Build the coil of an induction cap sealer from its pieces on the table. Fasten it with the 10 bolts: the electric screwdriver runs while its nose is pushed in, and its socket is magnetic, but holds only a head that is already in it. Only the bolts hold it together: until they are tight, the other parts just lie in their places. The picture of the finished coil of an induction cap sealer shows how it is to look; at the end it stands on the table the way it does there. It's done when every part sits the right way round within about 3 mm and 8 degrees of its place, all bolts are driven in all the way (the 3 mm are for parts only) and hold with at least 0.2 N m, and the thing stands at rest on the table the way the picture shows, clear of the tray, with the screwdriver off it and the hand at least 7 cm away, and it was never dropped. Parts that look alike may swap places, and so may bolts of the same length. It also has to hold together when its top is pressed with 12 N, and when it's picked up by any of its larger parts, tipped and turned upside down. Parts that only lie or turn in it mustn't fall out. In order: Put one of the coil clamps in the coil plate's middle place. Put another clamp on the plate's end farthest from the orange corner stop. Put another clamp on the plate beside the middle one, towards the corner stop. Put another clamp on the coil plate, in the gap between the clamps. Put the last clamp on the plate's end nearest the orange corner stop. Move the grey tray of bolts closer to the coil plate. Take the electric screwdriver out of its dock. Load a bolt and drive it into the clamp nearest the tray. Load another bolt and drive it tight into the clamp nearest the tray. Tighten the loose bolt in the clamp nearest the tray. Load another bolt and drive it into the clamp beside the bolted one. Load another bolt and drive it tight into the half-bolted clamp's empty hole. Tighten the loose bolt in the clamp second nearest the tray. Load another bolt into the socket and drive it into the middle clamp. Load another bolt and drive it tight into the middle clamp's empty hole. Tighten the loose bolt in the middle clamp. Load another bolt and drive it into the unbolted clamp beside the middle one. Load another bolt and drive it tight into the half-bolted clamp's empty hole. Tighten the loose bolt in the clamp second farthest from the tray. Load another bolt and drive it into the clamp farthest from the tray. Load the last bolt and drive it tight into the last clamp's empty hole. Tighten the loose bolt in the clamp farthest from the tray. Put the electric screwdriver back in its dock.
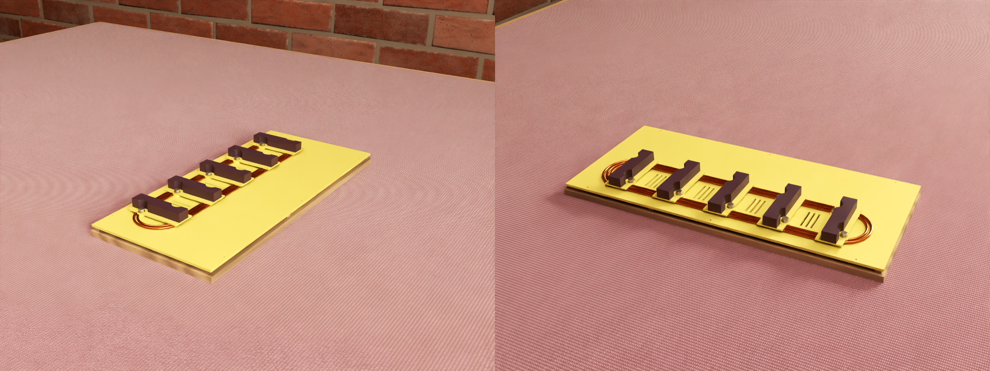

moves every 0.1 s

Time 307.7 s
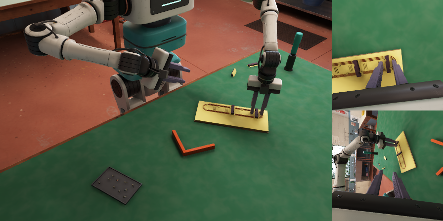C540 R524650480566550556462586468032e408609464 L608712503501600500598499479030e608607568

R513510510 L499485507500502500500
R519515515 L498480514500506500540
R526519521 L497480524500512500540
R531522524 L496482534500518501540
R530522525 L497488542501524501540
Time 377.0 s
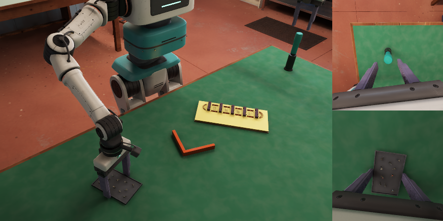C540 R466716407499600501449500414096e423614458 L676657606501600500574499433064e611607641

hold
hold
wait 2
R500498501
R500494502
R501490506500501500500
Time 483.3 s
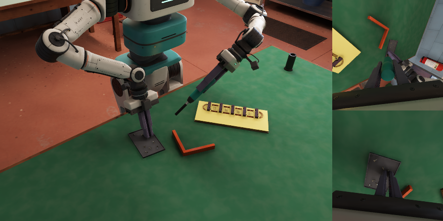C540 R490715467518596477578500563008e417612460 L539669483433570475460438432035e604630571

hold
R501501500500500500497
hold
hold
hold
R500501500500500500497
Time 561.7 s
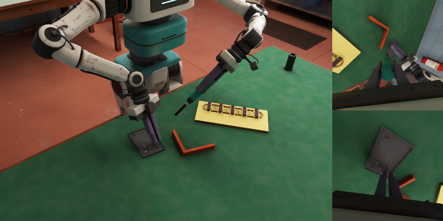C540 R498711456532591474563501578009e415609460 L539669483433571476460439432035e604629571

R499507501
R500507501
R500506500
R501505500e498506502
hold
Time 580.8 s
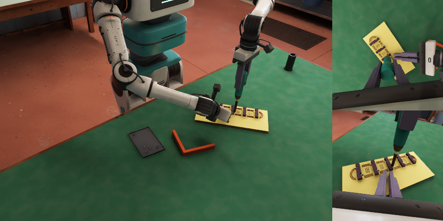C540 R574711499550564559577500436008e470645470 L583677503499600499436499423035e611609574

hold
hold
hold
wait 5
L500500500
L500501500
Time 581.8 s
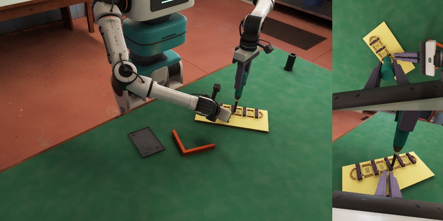C540 R574711499550564559577500436008e470645470 L583678503499600499436499423035e611609574

hold
L500501500
L499500501
L499500501
L498500501
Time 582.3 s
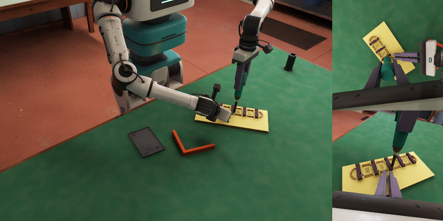C540 R574711499550564559577500436008e470645470 L583678503500600499436499423035e611609574

hold
hold
hold
L501500500
hold
hold
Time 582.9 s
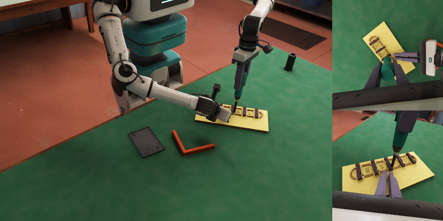C540 R574711499550564559577500436008e470645470 L583678503499600499436499423035e611609574

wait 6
L500501500
L500502500
L500503500
L500504500
L500505500
hold
L501504500
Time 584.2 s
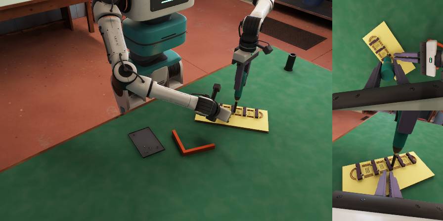C540 R574711499550564559577500436008e470645470 L583679503500600499436499423035e611609574

hold
hold
hold
hold
hold
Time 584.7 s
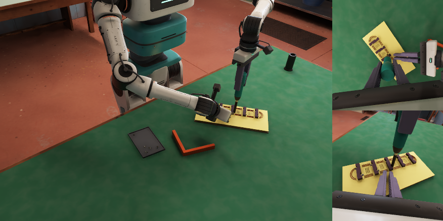C540 R574711499550564559577500436008e470645470 L583679503499600499436499423035e611609574

hold
hold
L501502500
L501501501
L501500501
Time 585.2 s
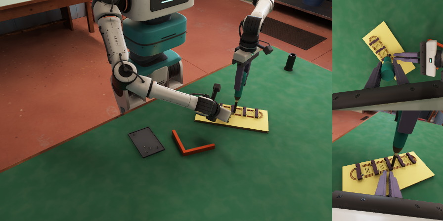C540 R574711499550564559577500436008e470645470 L583679503499600499436499423035e611609574

hold
hold
L500501500
hold
hold
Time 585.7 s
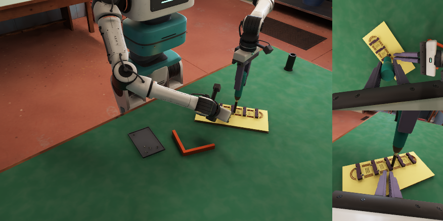C540 R574711499550564559577500436008e470645470 L583679503499600499436499423035e611609574

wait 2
L501500500
L501498500
L501496500
L501494500
L501491499
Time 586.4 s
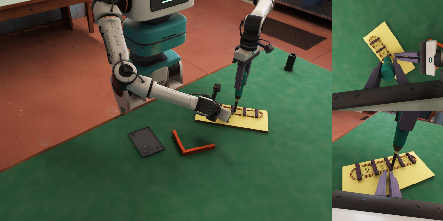C540 R574711499550564559577500436008e470645470 L583677504499600499436499423035e611609574

L500491499
L500491499
L500492499
L500493499
hold
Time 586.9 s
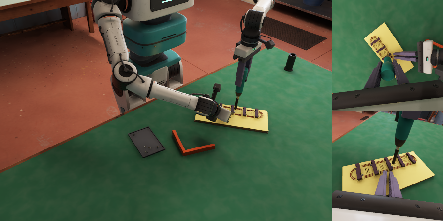C540 R574711499550564559577500436008e470645470 L583673503499600499436499423035e611607574

L500498500
hold
hold
hold
hold
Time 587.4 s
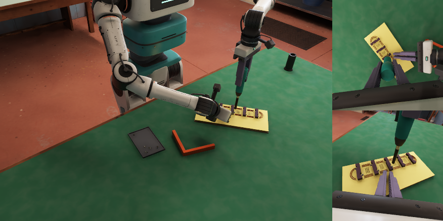C540 R574711499550564559577500436008e470645470 L583673503499600499436499423035e611607574

hold
hold
hold
hold
hold
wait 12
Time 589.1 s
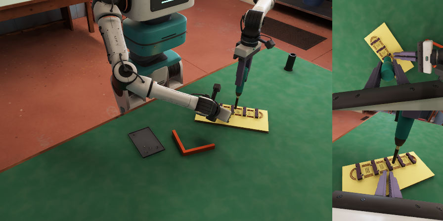C540 R574711499550564559577500436008e470645470 L583673503499600499436499423035e611607574

L501497499
R499503500 L501493499
R497500499498500502500 L500489500
R496495497497500503500 L500487500
R493488492494500506500 L500487500
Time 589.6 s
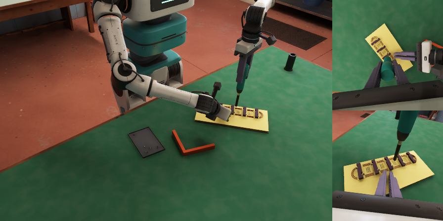C540 R573710498548567557576500436008e470643468 L583669503499600499436499423035e611605574

R489484486489500510500 L500489500
R482484481485502513500 L500493500
R475487477483506515508e496458480
R468491475485511515500 L496499498499500502500
R462495474489515514500 L490500496498500505500
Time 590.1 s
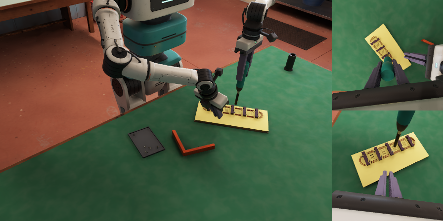C540 R560703486533590530568500427008e467624458 L582667503497600498436497423035e611604574

R458500475492518512500 L481502492497500509500
R456503475494521510500 L470503487495500513500
R455504475495522509500 L460503483494500518500
R454502475496522509500 L452503479492500522500
R454502476497522510500 L449503477491500524500e495524499
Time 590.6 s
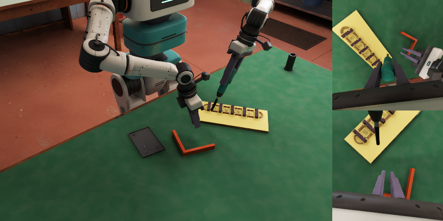C540 R536704472523597508534500406016e451617454 L562668493466593487442468425035e610612573

R454502477497521510500 L448503478491500524500
R453503478498521510500 L452501480492500522500
R454503479499522511500 L459500482493500520500
R455503479500521510500 L469498485494500516500
R455505479500519509500 L479499490496500511500
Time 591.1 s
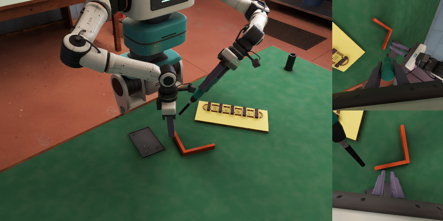C540 R511705460507600500494500400016e436613455 L541669484435573476458440431035e605626572

R458507481501515508500 L488499495498500506500
R464509484501511506500 L495499498
R474510489500507503500 L499500500
R484509493500503502500
R492506496
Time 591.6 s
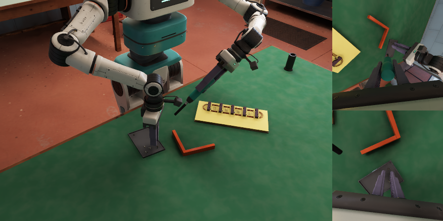C540 R496710453499600500479500402016e427613457 L538669483433570476460438432035e604628571

hold
R500501500
hold
R500500500
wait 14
R501502500e502497499
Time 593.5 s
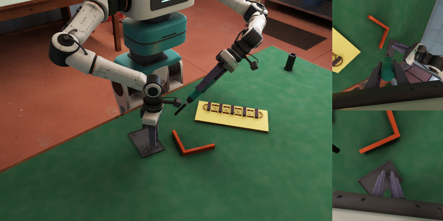C540 R496711453499600500479500402016e427613457 L538669483433570476460438432035e604628571

R502503500
R503504500
R502506500
R503507500
R502507500
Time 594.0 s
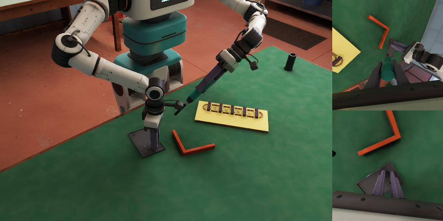C540 R497714453499600500479500402016e430614456 L538669483433570476460439432035e604628571

R501506500
R500505500
R500503500
R500502500
hold
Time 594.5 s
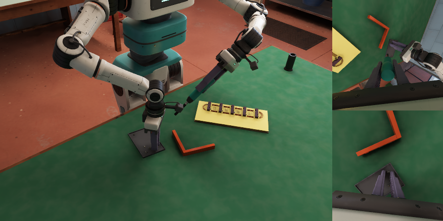C540 R497716452499600500479500402016e430615456 L538669483433570476460438432035e604628571

hold
R500500500500500500497
hold
hold
R500500500500500500497
hold
R500500500500500500497
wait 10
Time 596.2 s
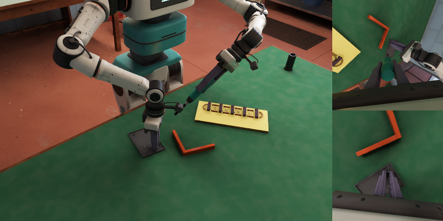C540 R497716452499600500479500402011e430615456 L538669483433570476460438432035e604628571

R500498500
R500497501
R499496502
R497496504500499500500
R495497507500498499500
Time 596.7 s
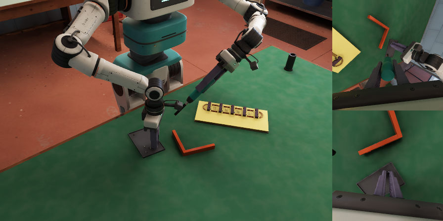C540 R497714454499600500480500402011e429614456 L538669483433570476460438432035e604628571

R493498510500497500500
R492500511
R493502509500498500500
R496504506
R498505503
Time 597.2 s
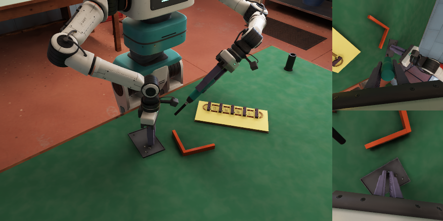C540 R493715458499600500484500401011e426614457 L538669483433570476460438432035e604628571

R499504502
R500503501
hold
R500501500
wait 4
R500501500500499500507
hold
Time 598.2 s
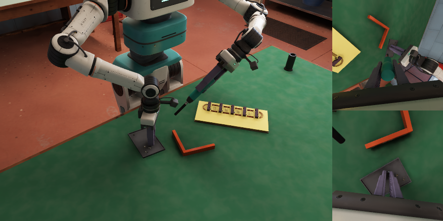C540 R493716458499600500484500401011e426615457 L538669483433570476460438432035e604628571

R500501500500500500500
hold
hold
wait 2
R499499500
R499497500500499500500
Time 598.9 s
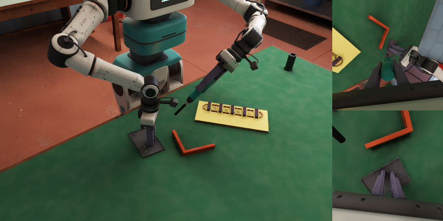C540 R493716458499600500485500401018e426615457 L538669483433570476460438432035e604628571

R500495500500495500500
R501494499500490500497
R501494498500483500500
R501495497500477500500
R501497498500472500500
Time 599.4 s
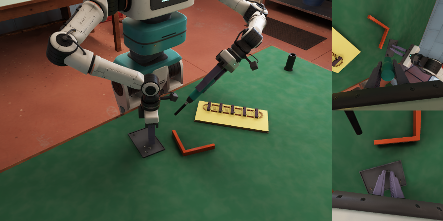C540 R494713458499600500515500401015e425613457 L538669483433570476460438432035e604628571

R501498498500468500497
R502498497500467500500e504494498
R502499497500466500500
R501499497500466500500
R500499497500466500500
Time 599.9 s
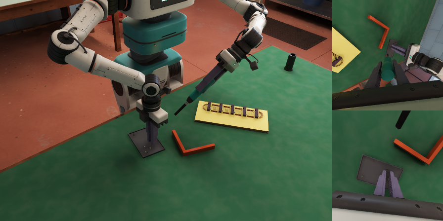C540 R494712456500600500571500429011e427611457 L538669483433570476460439432035e604627571

R501498497500466500500
R501498497500467500503
R501498497500471500500
R501499498500475500500
R501500499500482500500
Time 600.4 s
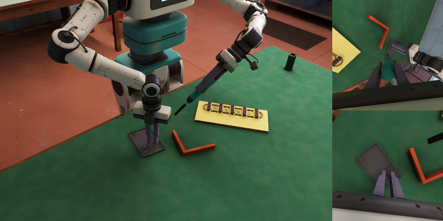C540 R495711455500600500597500477014e427610456 L538669483433570476460439432035e604627571

R501500499500488500497
hold
hold
hold
hold
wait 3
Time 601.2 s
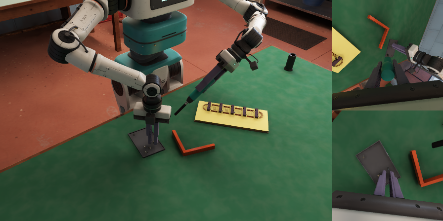C540 R495711455500600500599500484011e428610456 L538669483433570476460438432035e604627571

R500500500500499500503
hold
hold
R500499500500500500497
hold
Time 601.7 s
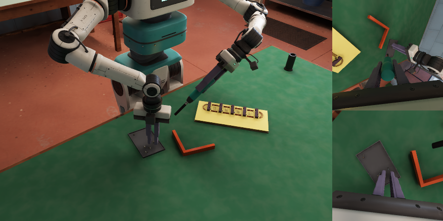C540 R495711455500600500599500485014e428610456 L538669483433570476460438432035e604627571

hold
hold
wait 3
R499501500
R499502501500500500503
R499503501500500500503
